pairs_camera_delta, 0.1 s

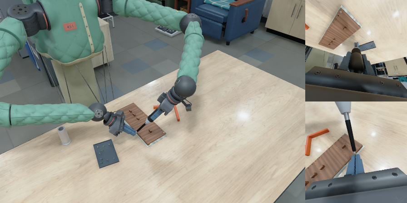R -96 154 1155, 76 51 41, -3 66 -75, 2. L 12 60 1058, -57 58 58, -31 51 -80, 32. Base. Camera 1693, -2 -76 -65

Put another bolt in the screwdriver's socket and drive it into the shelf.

R: position x=+1 y=-1 z=-2 rotation rx=+0.0 ry=+0.3 rz=-0.4 grip=-1 | L: position x=-3 y=+5 z=+3 rotation rx=+0.1 ry=+0.3 rz=+0.2 grip=-32 | base forward=+0 left=+0 turn_left=+0.0
